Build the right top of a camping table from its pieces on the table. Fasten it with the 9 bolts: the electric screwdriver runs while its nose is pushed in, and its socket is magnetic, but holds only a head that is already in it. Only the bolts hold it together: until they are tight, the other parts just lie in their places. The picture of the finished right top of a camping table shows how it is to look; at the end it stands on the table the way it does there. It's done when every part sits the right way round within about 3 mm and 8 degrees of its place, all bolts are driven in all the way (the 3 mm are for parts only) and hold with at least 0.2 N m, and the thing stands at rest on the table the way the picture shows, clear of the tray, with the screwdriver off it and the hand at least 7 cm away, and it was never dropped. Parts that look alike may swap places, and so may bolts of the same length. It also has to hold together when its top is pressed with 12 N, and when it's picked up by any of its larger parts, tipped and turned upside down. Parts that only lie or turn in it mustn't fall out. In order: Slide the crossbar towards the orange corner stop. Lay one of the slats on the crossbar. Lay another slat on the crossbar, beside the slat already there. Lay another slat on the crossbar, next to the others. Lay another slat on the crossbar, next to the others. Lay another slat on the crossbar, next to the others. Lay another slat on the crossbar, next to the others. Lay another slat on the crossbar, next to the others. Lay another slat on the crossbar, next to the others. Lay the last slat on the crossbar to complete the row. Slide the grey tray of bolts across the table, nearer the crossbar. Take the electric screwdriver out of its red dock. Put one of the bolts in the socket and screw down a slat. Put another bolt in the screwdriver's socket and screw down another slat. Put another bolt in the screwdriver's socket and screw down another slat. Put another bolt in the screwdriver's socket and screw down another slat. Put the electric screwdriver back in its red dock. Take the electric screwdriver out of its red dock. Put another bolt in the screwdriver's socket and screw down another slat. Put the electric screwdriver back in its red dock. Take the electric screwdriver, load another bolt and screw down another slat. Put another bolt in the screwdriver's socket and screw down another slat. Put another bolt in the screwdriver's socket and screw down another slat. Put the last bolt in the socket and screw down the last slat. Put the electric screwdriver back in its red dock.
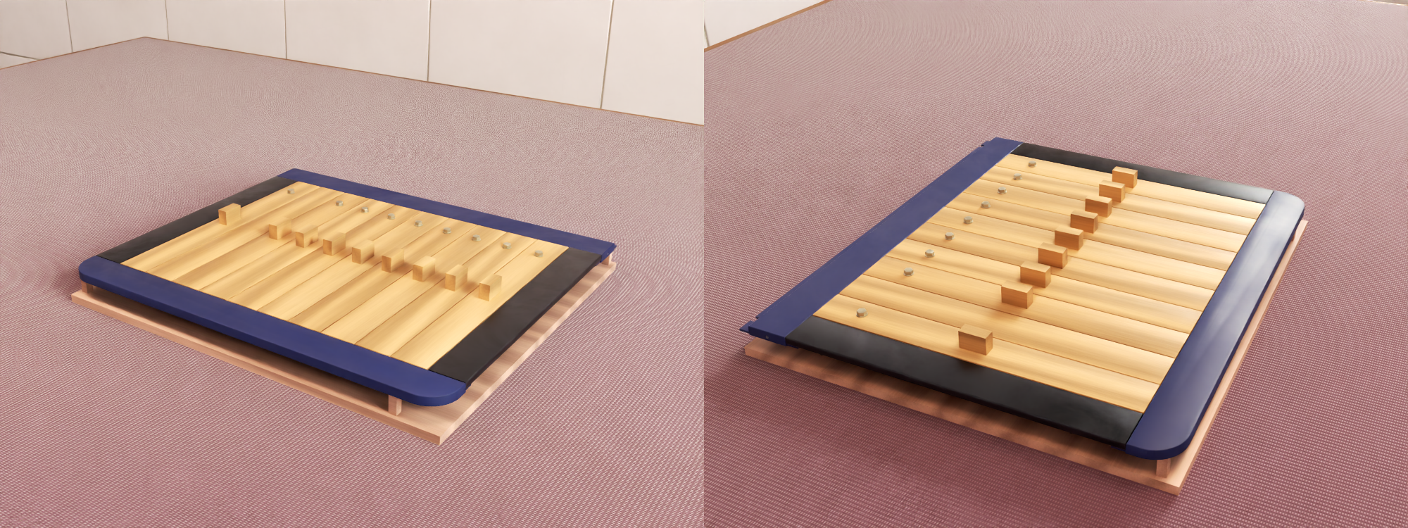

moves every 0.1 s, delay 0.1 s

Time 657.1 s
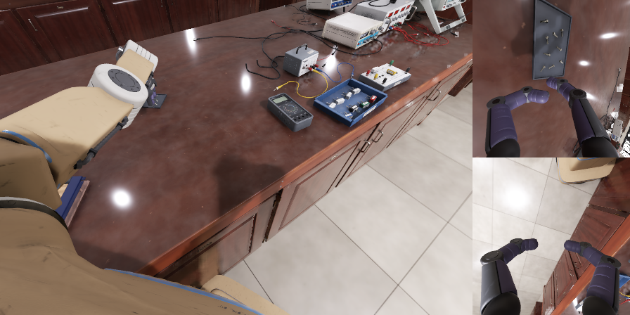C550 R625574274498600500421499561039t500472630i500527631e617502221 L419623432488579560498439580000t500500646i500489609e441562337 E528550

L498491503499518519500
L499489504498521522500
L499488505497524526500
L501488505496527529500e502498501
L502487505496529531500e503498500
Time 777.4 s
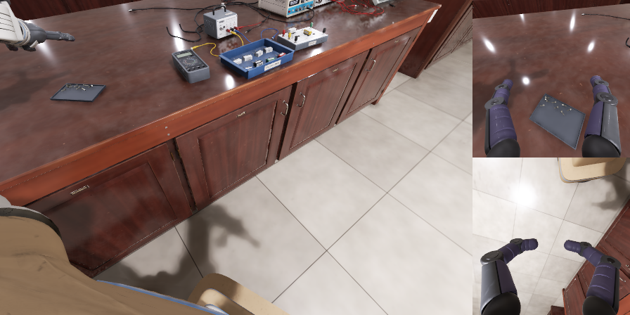C550 R623573271498600500421499561039t500472630i500527631e617501217 L357569417464548580591498542126t500574646i500426646e376540307 E528550

R500464499e502461503 L497458498e502458501
R500465499e504460503 L495457497e501458501
R501467499e507461504 L495460496e501461500
R500470499e509463504 L498467497e500468501
R500474499e511465504 L501473498e500473501
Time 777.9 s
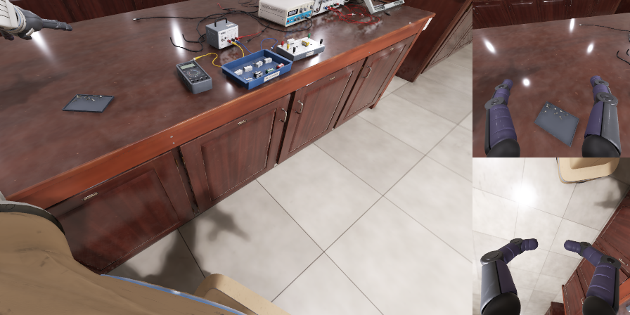C550 R624568273498600500421499561039t500472630i500527631e615497219 L357563419464548580591498542126t500574646i500426646e378535309 E528550

R500479499e513469504 L501478498e500478501
R501485499e513475504 L501484498
R501491499e513482504 L501490498e500491501
Re511489504 L501495499500500500500
Le500506501
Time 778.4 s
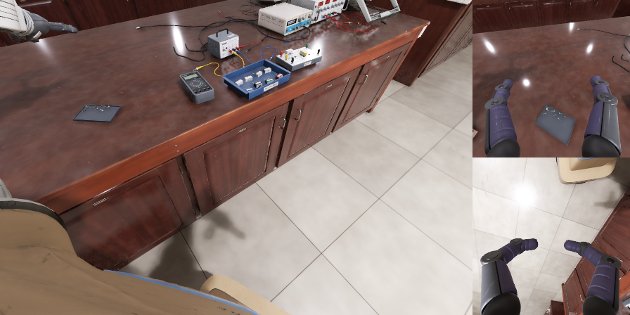C550 R625573274499600500421499561039t500472630i500527631e616501221 L359566421464548580591498542126t500574646i500426646e379538310 E528550

Re504497503
Le501507501
Re504494502
R500501497
B500503505
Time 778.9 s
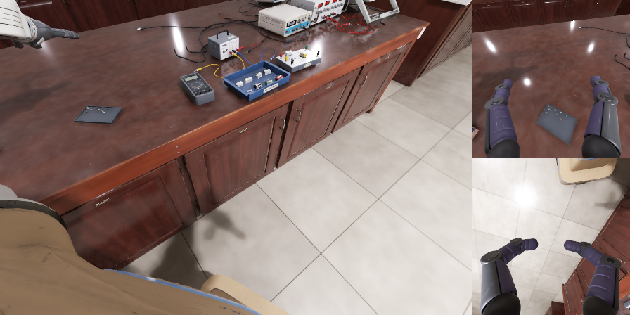C550 R625575274499600500421499561039t500472630i500527631e618503221 L358570421464548580591499542126t500574646i500426646e379541310 E528550

B498513519
B496524537
B495534551
B494540560
B494543564
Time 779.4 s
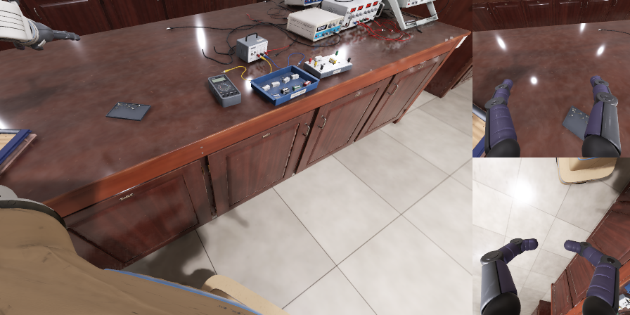C550 R625576274498600500421499561039t500472630i500527631e619502217 L357570421463548580591499542126t500574646i500426646e382540312 E528550

B494539559
B495532548
B497522533
B499511517
B501510515
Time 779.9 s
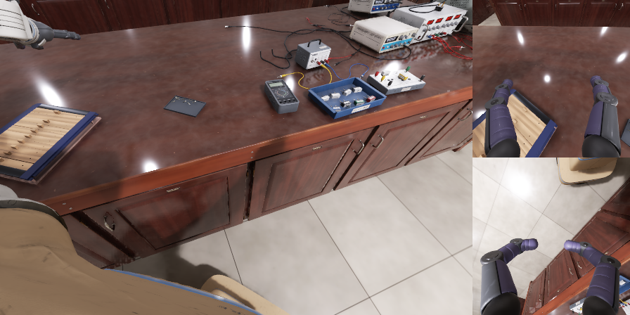C550 R626575274499600499421499561039t500472630i500527631e620503219 L359570421464549580591499542126t500574646i500426646e381540310 E528550

B503518528
B504530544
B505538556
L495502500 B506542563
B506542563
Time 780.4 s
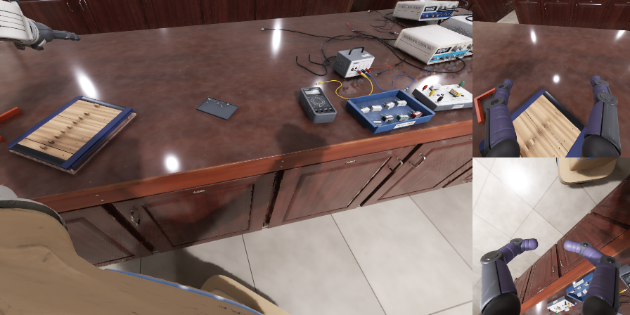C550 R625576274498600499421499561039t500472630i500527631e619502217 L358570421464549579591499542126t500574646i500426646e382540312 E528550

B505536554
B504526538
B502514521
B503509514
B507514523
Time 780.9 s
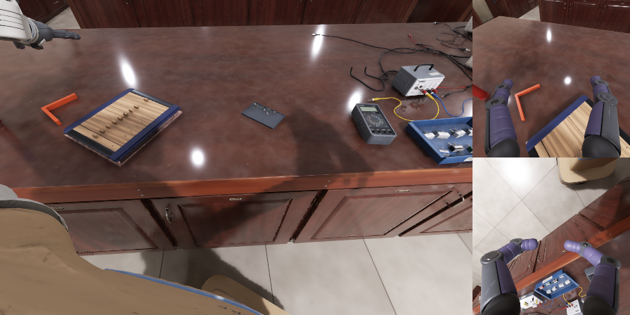C550 R626575274499600499421499561039t500472630i500527631e620503219 L359570420464549580591499542126t500574646i500426646e380540309 E528550

B512525540
B515533554
B517539562
B517539562
B515534555
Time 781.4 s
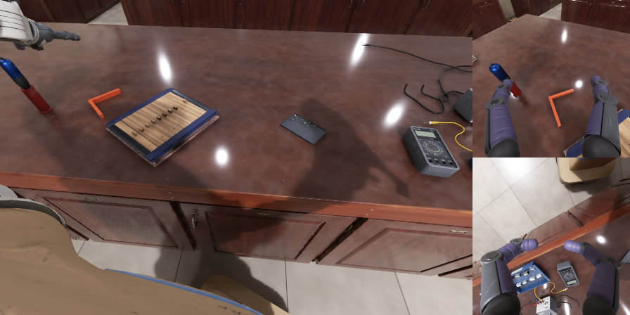C550 R625576274498600499421499561039t500472630i500527631e619502216 L358571421464549579591499542126t500574646i500426646e382540310 E528550

B512526543
B508516526
B505508514
B508510519
B515518535
